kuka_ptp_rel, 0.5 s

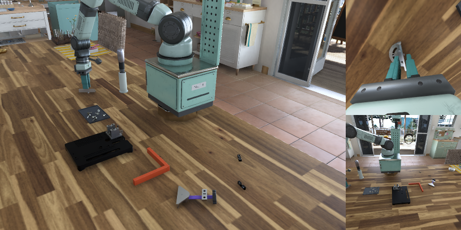R joints 56 60 -6 92 21 35 -39, 270 -455 40, 5 13 -99, 61 78 13, 19. Camera 705 935 613, -51 -71 -47, -81 58 1

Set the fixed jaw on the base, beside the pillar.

PTP_REL {A1 0.27, A2 2.18, A3 0.60, A4 -0.47, A5 0.25, A6 -1.77, A7 -0.31}
